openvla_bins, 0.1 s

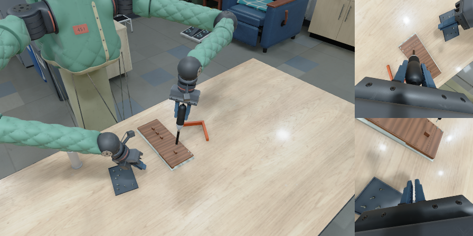R -147 201 1121, 50 51 70, 85 -11 -52, 7. L 16 -10 1105, -13 83 55, -96 -24 13, 32. Base. Camera 1693, -2 -76 -65

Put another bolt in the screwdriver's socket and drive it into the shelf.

124 131 124 110 115 121 20 131 130 130 136 117 110 0 128 128 128
